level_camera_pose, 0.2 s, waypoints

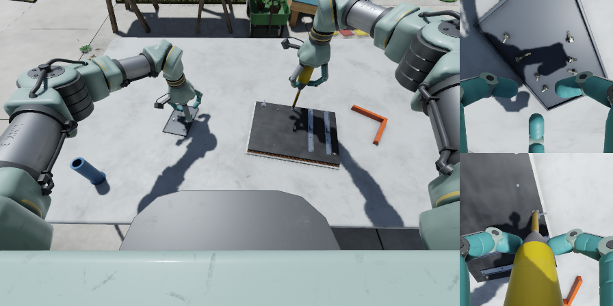R 250 465 559, 0 100 0, 83 0 55, 28, tips 0 -24 132, 18 11 132, -17 11 132. L -156 578 531, 8 99 7, -96 6 28, 43, tips 0 30 133, 26 -15 133, -26 -15 133. Base. Head 0 59. Camera 1370, 0 86 52, 100 0 0
R562616390500600500583500555028t500500500i500500500m500500500 L461644383508599507404506528043t500500500i500500500m500500500 B500500500 E500500

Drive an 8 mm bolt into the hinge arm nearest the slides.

R563617390500600500583500555013t501520486i474482474m522487482 L461644383508599507404506528044
